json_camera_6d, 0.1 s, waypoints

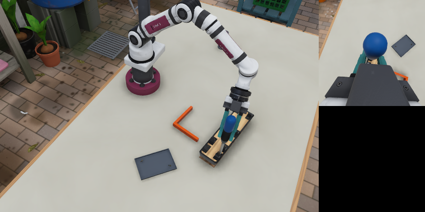R 234 105 973, -25 94 23, -92 -31 25, 29. Camera 1764, 1 -63 -78
{"arm": {"position": [0.234, 0.105, 0.973], "rotation": [-0.305, 0.148, -0.941, -0.918, -0.308, 0.249], "gripper": 0.029}}

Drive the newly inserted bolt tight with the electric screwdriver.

{"arm": {"position": [0.234, 0.105, 0.974], "rotation": [-0.298, 0.151, -0.942, -0.923, -0.297, 0.245], "gripper": 0.000}}
